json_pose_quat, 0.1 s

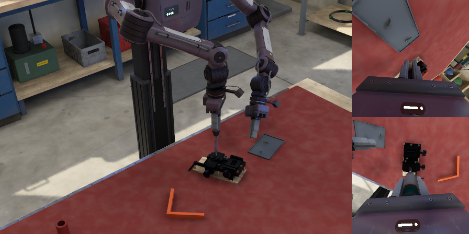R 475 -94 226, 0 0 -100, 58 -82 0, 34. L 481 93 83, 37 -52 -77, 82 -20 53, 9. Base. Camera 1619 -1061 1263, -68 47 -56, 59 80 -5
{"right": {"position": [0.475, -0.094, 0.226], "rotation": [0.001, -0.953, -0.303, -0.001], "gripper": 0.034}, "left": {"position": [0.481, 0.093, 0.083], "rotation": [0.338, 0.776, 0.533, 0.005], "gripper": 0.009}, "base": [0.000, 0.000, 0.000]}

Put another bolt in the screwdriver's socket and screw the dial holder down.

{"right": {"position": [0.475, -0.095, 0.227], "gripper": 0.000}, "left": {"position": [0.489, 0.096, 0.081], "rotation": [0.268, 0.675, 0.686, -0.047], "gripper": 0.010}}
